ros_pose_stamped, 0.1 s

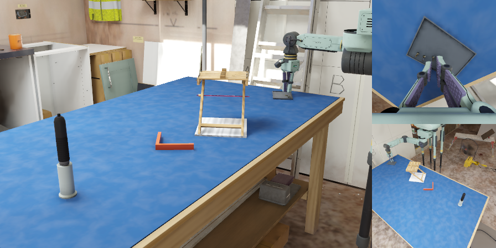R 636 -379 41, 0 0 -100, 84 -54 0, 11. Base. Camera -122 1554 529, 56 -77 -32, -81 -58 -1
pose: {position: {x: 0.6357, y: -0.3790, z: 0.0409}, orientation: {x: 0.878, y: 0.479, z: 0.001, w: 0.000}}
gripper: {position: 0.0105}
base: {forward: 0.0000, left: 0.0000, turn_left: 0.000}

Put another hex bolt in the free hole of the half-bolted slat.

pose: {position: {x: 0.6358, y: -0.3790, z: 0.0409}, orientation: {x: 0.876, y: 0.482, z: 0.001, w: 0.000}}
base: {forward: 0.0001, left: 0.0001, turn_left: 0.000}
